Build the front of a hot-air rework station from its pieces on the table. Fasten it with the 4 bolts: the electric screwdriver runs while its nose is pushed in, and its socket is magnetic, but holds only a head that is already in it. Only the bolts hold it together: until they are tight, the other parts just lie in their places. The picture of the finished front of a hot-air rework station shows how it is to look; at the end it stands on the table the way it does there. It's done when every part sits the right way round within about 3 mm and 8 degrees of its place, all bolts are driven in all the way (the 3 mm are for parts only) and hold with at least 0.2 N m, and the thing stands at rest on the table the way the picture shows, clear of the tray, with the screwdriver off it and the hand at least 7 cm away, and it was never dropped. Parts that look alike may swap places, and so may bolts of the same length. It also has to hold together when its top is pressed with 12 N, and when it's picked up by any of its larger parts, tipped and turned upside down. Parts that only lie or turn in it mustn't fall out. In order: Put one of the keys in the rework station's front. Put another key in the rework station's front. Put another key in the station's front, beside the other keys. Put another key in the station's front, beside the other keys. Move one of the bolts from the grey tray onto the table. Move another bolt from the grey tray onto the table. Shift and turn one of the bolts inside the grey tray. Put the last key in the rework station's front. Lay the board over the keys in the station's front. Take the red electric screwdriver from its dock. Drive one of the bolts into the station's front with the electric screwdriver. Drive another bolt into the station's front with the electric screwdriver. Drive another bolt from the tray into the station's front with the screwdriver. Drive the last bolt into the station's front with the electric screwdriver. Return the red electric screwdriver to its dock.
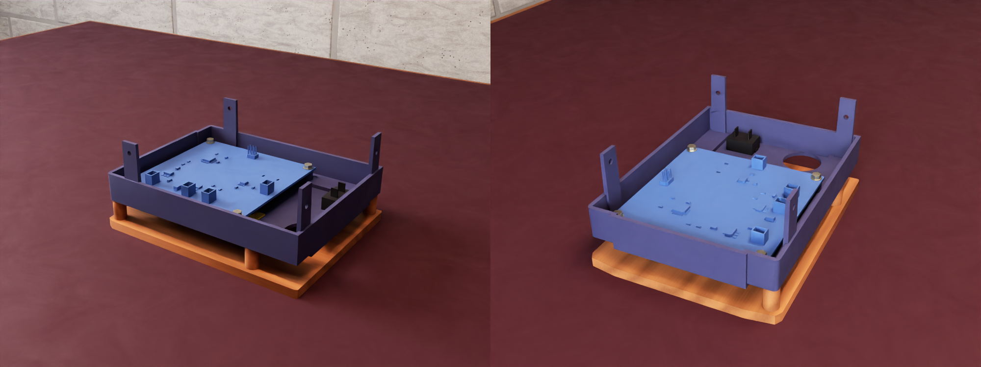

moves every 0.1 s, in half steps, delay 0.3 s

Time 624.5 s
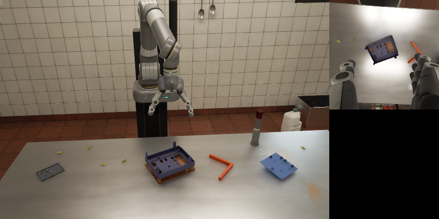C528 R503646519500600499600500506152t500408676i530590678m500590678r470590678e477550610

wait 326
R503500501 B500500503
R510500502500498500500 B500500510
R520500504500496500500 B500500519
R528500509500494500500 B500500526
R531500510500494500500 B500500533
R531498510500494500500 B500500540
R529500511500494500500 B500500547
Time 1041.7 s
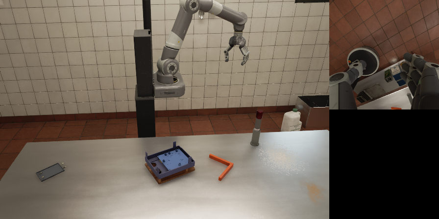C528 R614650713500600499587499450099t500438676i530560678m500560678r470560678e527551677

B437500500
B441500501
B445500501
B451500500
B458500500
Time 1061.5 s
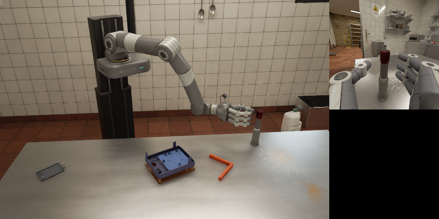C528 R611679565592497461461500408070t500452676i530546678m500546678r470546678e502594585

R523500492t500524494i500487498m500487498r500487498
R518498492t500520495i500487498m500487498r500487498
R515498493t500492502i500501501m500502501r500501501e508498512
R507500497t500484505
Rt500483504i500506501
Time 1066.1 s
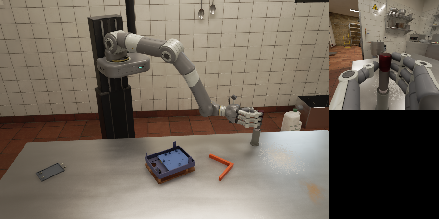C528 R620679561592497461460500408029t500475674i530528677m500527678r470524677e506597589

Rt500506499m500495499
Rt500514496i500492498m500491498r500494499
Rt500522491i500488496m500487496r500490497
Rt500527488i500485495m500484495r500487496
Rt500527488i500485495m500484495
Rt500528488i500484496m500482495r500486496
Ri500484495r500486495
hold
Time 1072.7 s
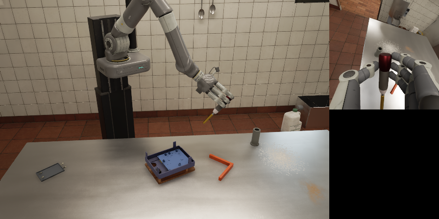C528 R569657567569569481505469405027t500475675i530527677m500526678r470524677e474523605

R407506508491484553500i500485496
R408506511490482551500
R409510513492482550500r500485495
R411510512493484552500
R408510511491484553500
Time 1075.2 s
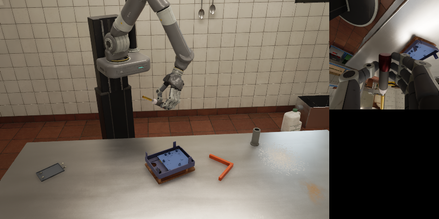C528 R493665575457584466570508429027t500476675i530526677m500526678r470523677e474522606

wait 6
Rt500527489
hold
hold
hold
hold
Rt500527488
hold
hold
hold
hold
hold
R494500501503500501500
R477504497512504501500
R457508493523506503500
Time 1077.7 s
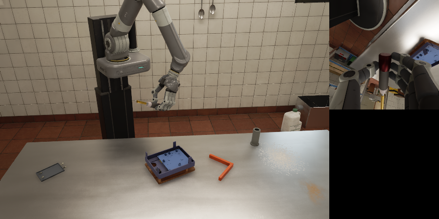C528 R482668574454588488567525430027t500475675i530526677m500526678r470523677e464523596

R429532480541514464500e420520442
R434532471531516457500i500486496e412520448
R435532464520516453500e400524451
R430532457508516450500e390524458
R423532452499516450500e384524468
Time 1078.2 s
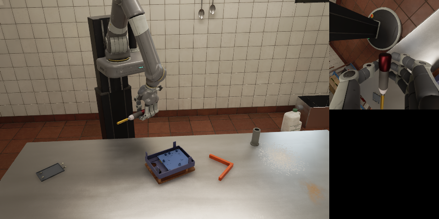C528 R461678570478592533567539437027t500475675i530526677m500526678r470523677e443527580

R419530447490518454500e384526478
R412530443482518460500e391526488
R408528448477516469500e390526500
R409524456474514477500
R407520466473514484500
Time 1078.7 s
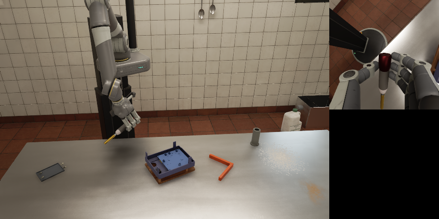C528 R442687558525590535569509428027t500475675i530526677m500526678r470523677e413535571

R403520472473514488500
R403520476474514492500
R413520483476512496500
R432522487481510498500
R460530494488506499500
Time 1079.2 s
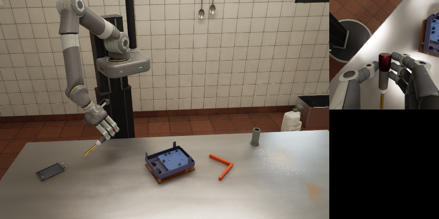C528 R416694547544589509558479421027t500475675i530526677m500526678r470523677e382541579

R481536498494502501500
R496532500
R500520500
R500508500
hold
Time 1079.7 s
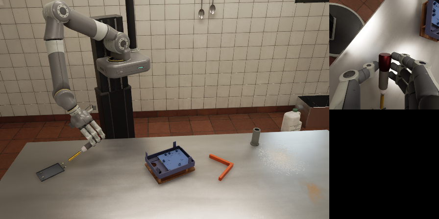C528 R403702544546589497553469421027t500475675i530526677m500526678r470523677e368550583

hold
hold
hold
hold
hold
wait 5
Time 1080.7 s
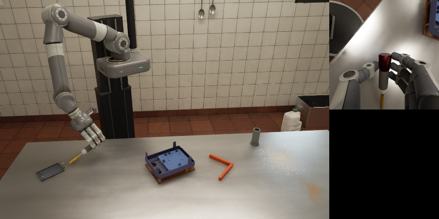C528 R403704544546589496553469421027t500475675i530526677m500526678r470523677e368551582

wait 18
R500500500
R499504498
R497506497
R497504497498498501500
R497504497
R497506497e503506492
R497506497
R498504496
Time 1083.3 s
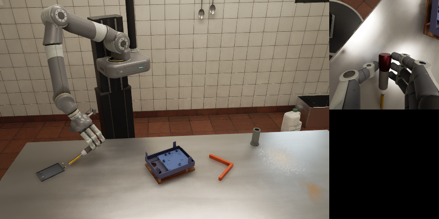C528 R402706543546589496554469422027t500475675i530526677m500526678r470523677e367553582

R497500497
R495498498
R494500496
R494500496
hold
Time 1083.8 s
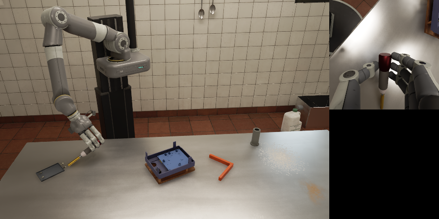C528 R402707542546589496554469422027t500475675i530526677m500526678r470523677e368554580

hold
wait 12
R498498496
R497498495
R496498495
R496498495
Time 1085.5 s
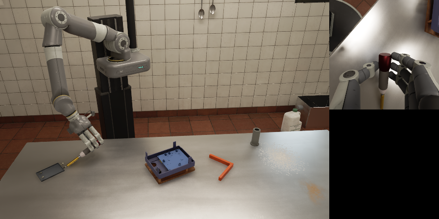C528 R401707542546589496554469422027t500475675i530526677m500526678r470523677e368554580

R494498496
R494498496
R493498494
R495498494
R497498497
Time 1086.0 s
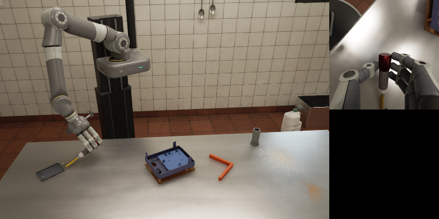C528 R399707540546589496554469422027t500475675i530526677m500526678r470523677e368554580

hold
hold
hold
hold
hold
hold
hold
hold
hold
hold
hold
hold
hold
hold
hold
hold
Rt500528488
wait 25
R501494502
R503486503
R506474504
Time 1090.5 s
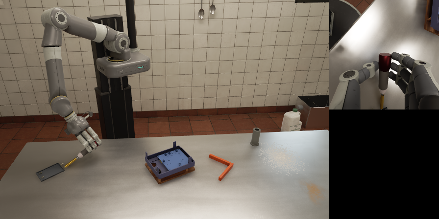C528 R399707540546589496554469422027t500475675i530526677m500526678r470523677e368554580

R509462500499500498500
R526458490503504492500
R545458479506508484500
R563460469509510476500
R574460464511514471500
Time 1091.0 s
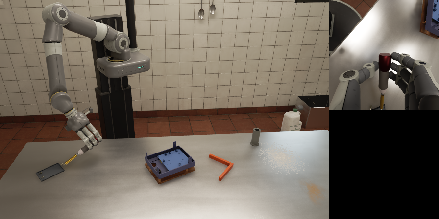C528 R402700539548587496552468421027t500475675i530526677m500526678r470523677e370549582

R579460466511514471500
R581460465510514469500
R582462462510516469500
R582464462510516469500
R584462462510514469500
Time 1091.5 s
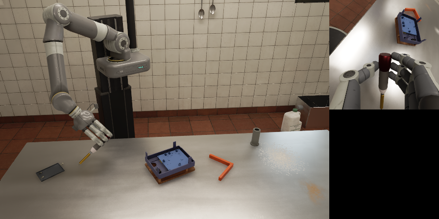C528 R423688530569572497533465412027t500475675i530526677m500526678r470523677e370552579

R582460462509514472500
R583462464511516471500
R581464465510516469500
R581462465508516470500e497538484
R579460466508516470500
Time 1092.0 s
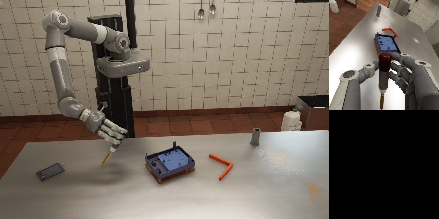C528 R446678519586551493510469405027t500475675i530526677m500526678r470523677e369560575

R582458467510516469500
R582458467511516471500
R583460464511516471500
R585462465510516469500
R585466465510516469500
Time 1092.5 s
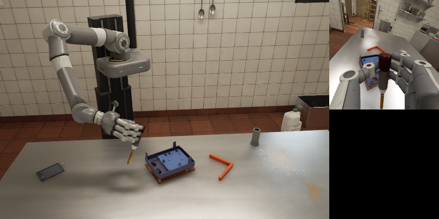C528 R469666509595525484489479403027t500475675i530526677m500526678r470523677e369570570

R583470464511516471500
R575478468510514473500
R563490475507512477500
R538514487504510485500
R515534493
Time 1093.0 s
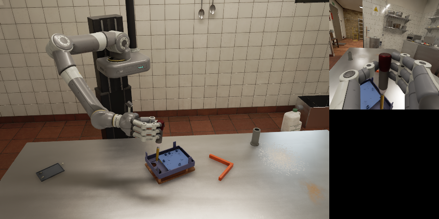C528 R492657499596501472472495404027t500475675i530526678m500526678r470523677e373587564

R504536500501502497500
R503528501
R502516504
hold
hold
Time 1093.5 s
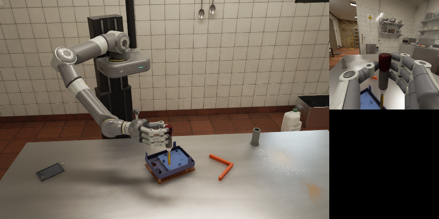C528 R498664496595494468468499405027t500475675i530526678m500526678r470523677e375599562

hold
hold
hold
hold
hold
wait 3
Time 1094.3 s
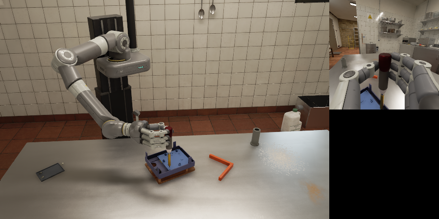C528 R498664497595494468468499405027t500475675i530526678m500526678r470523677e375600562

hold
hold
hold
hold
hold
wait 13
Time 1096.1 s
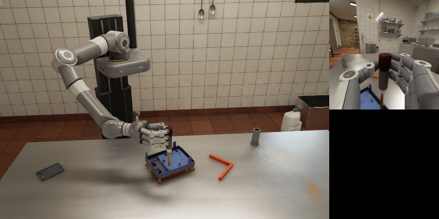C528 R498664497595494468468499405027t500475675i530526678m500526678r470523677e375600562

hold
hold
hold
Rt500528487
hold
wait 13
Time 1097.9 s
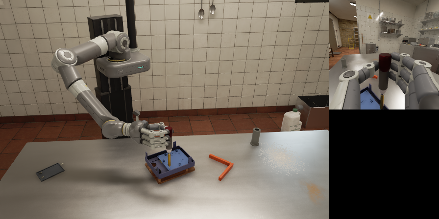C528 R498664497595494468468499405027t500475675i530526678m500526678r470523677e375600562

hold
hold
hold
hold
hold
hold
hold
hold
hold
Rr500486495
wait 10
R499500498
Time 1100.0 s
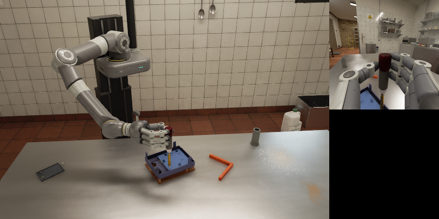C528 R498664497595494468468499405027t500476675i530526678m500526678r470523677e375600562

R502504495
R502508495
R503508497
R502506499
R500506500
R500504500
hold
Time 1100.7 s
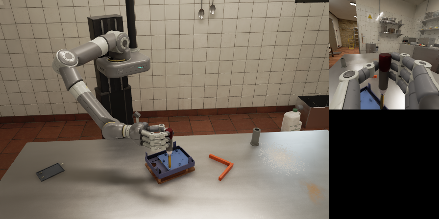C528 R498666496595494468468499405027t500476675i530526678m500526678r470523677e377602561

hold
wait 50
R498502501
R498504501
R500506500
R501504502
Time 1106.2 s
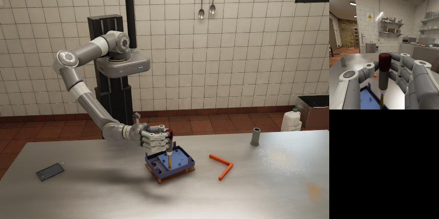C528 R498667496595494468468499405027t500476675i530526678m500526678r470523677e377602561

R501502502
hold
hold
hold
hold
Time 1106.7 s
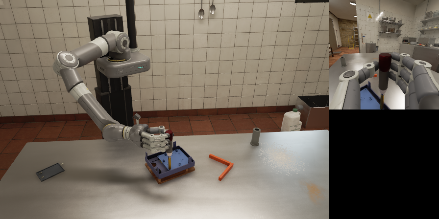C528 R498668496595494468468499405027t500476675i530526678m500526678r470523677e377603561

hold
hold
R500500500
R500502500
R500504500
R498506501
R499506503
R501510502
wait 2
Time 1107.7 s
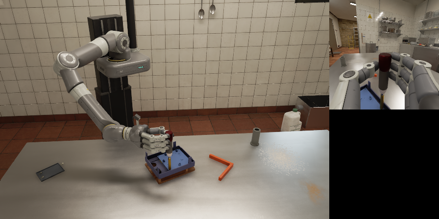C528 R498669496595494468468499405027t500476675i530526678m500526678r470523677e377604561

R498506501
hold
hold
R500508500
hold
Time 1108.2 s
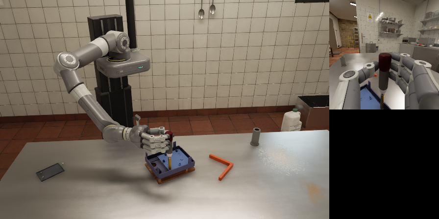C528 R498669496595494468468499405027t500476675i530526678m500526678r470523677e377605561

hold
hold
hold
hold
R498508501
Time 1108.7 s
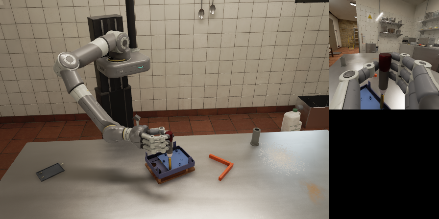C528 R498670496595493468468499405027t500476675i530526678m500526678r470523677e377605561

hold
hold
R500508500
hold
hold
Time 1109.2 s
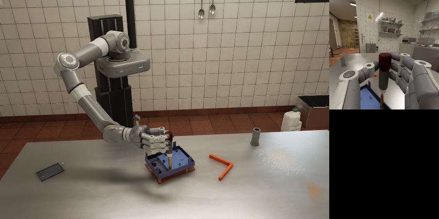C528 R498670496595493468468499405027t500476675i530526678m500526678r470523677e377605561

hold
R498510501
hold
hold
hold
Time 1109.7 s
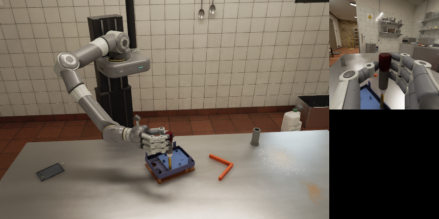C528 R498670496595493468468499405027t500476675i530526678m500526678r470523677e377605561

R501510502
hold
hold
hold
hold
